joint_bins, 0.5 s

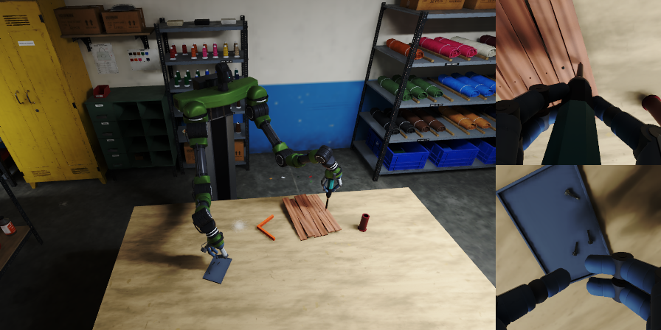R joints 26 38 78 27 -86 141, 675 -459 819, 0 0 -100, -95 -31 0, 13, tips 0 -16 129, 12 14 131, -12 14 131. L joints -2 52 76 -28 -98 -141, 746 241 952, 0 -4 -100, 68 74 -3, 18, tips 0 18 145, 12 -17 146, -12 -17 146. Torso joints 458. Base. Camera 1522 -848 2000, -68 47 -57, 57 82 -1

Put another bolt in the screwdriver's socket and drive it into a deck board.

128 128 128 128 128 128 26 128 128 128 128 128 128 128 128 128 128 125 129 128 130 129 7 128 128 128 128 128 128 128 128 128 128 128 128 128
